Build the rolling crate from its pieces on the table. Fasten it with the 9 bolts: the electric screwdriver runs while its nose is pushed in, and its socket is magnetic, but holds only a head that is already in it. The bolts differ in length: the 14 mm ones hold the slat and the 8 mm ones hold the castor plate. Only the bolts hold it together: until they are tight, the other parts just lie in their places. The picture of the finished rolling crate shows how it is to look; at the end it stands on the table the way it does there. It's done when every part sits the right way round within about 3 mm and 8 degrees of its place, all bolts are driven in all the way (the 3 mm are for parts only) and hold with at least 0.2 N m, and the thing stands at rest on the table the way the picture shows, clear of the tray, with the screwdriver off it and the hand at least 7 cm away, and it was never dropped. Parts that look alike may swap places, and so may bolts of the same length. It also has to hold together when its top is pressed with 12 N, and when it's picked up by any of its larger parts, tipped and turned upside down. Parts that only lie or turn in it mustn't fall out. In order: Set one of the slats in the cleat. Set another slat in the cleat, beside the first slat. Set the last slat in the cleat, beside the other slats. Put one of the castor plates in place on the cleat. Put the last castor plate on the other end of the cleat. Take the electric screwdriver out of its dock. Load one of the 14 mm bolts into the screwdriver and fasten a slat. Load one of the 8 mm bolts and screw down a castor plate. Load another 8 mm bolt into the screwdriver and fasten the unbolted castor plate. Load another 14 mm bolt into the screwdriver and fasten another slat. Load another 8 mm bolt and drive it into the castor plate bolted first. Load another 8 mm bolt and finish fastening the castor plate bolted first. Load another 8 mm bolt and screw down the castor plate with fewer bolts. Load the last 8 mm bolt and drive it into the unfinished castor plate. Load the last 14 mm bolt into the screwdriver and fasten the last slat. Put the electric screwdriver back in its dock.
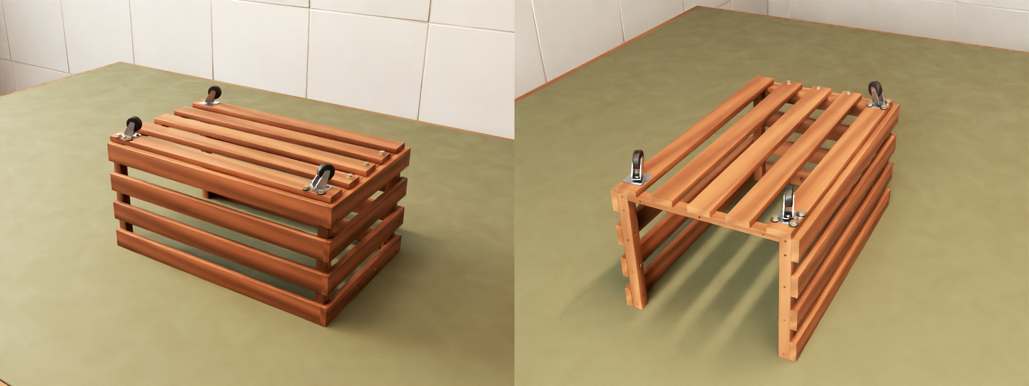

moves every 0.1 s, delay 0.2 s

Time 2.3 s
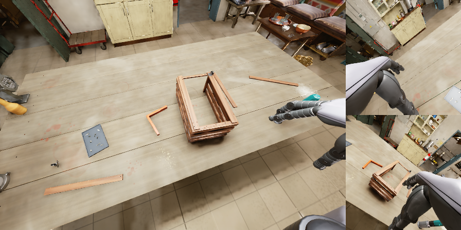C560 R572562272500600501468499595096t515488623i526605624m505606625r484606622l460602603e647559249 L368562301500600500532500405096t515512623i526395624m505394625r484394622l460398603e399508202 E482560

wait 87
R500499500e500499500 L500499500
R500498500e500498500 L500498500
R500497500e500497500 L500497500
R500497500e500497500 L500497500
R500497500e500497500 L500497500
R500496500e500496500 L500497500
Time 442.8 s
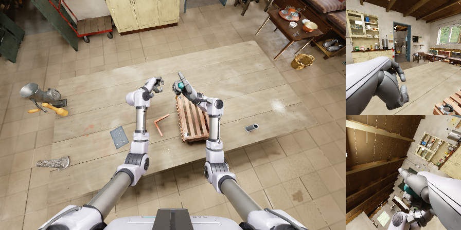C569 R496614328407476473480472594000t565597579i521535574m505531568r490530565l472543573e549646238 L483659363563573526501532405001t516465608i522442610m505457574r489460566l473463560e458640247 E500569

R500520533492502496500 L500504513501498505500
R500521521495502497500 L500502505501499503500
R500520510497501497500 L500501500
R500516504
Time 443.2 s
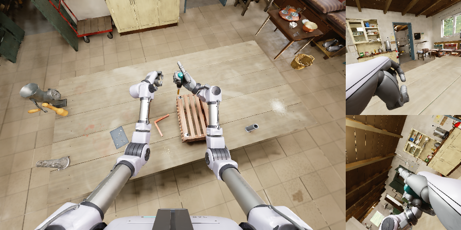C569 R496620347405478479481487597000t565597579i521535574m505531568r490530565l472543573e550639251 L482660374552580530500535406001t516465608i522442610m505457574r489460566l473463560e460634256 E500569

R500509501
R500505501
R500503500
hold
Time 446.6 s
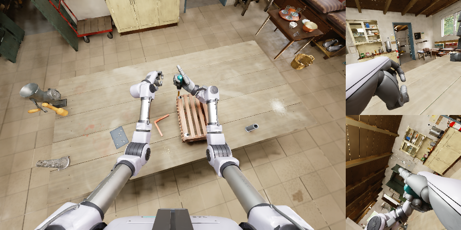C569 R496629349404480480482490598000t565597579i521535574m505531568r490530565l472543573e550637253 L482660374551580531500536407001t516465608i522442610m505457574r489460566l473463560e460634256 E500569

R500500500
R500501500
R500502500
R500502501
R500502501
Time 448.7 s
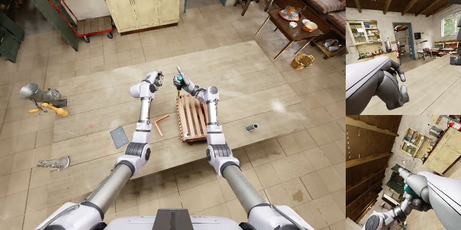C569 R496631350404480480482490598000t565596579i521535574m505531568r490530565l472543573e551637254 L482660374551580531500536407001t516465608i522442610m505457574r489460566l473463560e460634256 E500569

R500500499500500500500
R501500498
hold
R502499501
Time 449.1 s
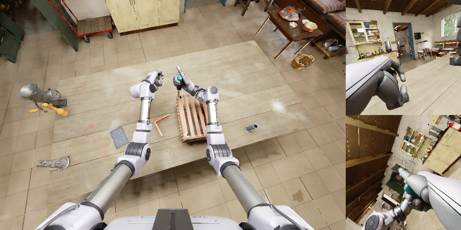C569 R496631349404480481482491598000t565596579i521535574m505531568r490530565l472543573e550637254 L482660374551580531500536407001t516465608i522442610m505457574r489460566l473463560e460634256 E500569

hold
R500500502
R499500501
R499500500
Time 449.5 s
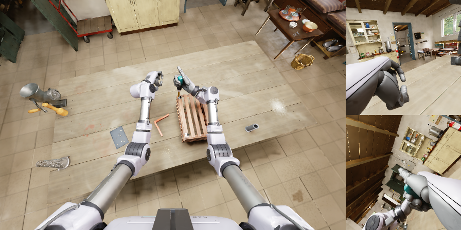C569 R497631349404479480482491598000t565596579i521535574m505531568r490530565l472543573e551637254 L482660374551580531500536407001t516465608i522442610m505457574r489460566l473463560e460634256 E500569

hold
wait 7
R500501500 L499501499499499500500
R500503500m500502493 L495504495496498499500
R500505500 L489508488493496498500
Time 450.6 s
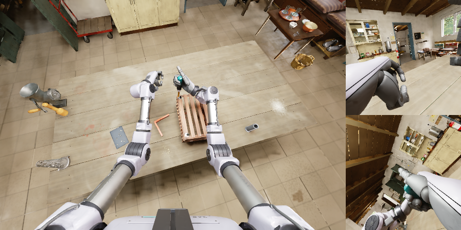C569 R496631350404480481482491598000t565596579i521535574m505531568r490530565l472543573e551637254 L482660374551580531500536407001t516465608i522442610m505457574r489460566l473463560e460634256 E500569

R500507499 L482513480488493497500
R501508499 L477517473483489497500
L473520470481486496500
L469523468480484496500
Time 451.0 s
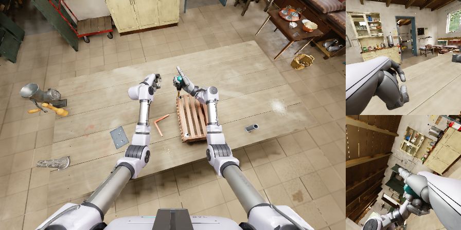C569 R496632350404480481482491598000t565596579i521535574m505531567r490530565l472543573e551637254 L477664369551582526507526404001t516465608i522442610m505457574r489460566l473463560e459637253 E500569

L466523467480483497500
L465523466480481498500
L467522466482480499500
L468521465483479500500
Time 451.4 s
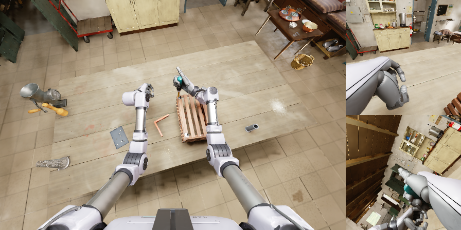C569 R496632350404480481482491598000t566596579i521535574m505531567r490530565l472543573e550637254 L464673355551585513530497405001t516465608i522442610m505457574r489460566l473463560e456642245 E500569

L468521465484478500500
L468521466485478501500
L468521465486477503500
L468521465488476504500
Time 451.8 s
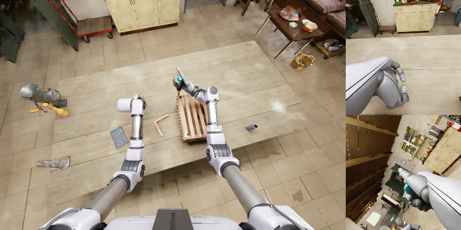C569 R496632350404480481482491598000t566596579i521535574m505531567r490530565l472543573e551637254 L450682340549587508558475422001t516465608i522442610m505457574r489460566l473463560e452646237 E500569

L468521466490475505500
L467520465491475506500
L468520464492475507500
L469520464493475508500
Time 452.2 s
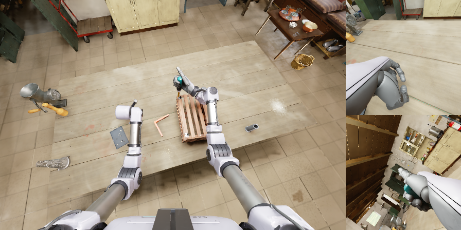C569 R496632350404480481482491598000t566596579i521535574m505531567r490530565l472543573e551637254 L435691326542590509582467453001t516465608i522442610m505457574r489460566l473463560e449649229 E500569

L469520463494474510500
L469519462496474511500
L470519462498474512500
L471519463499475513500
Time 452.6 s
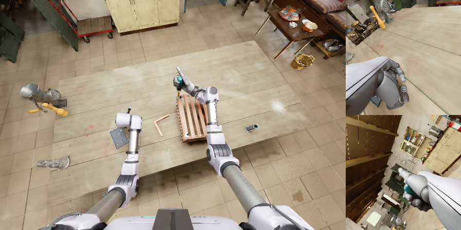C569 R496632350404480481482491598000t566596579i521535574m505531567r490530565l472543573e551637254 L421699311527595513596474490001t516465608i522442610m505457574r489460566l473463560e446651221 E500569

L474518465500478513500
L478516468501481512500
L485513474501486509500
L492510482500492506500
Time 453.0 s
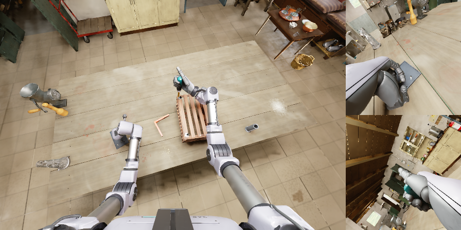C569 R496632350404480481482491598000t566596579i521535574m505531567r490530565l472543573e551637254 L407707296504598518596492525001t516465608i522442610m505457574r489460566l473463560e444652213 E500569

L498507489500496503500
L501504494
hold
hold
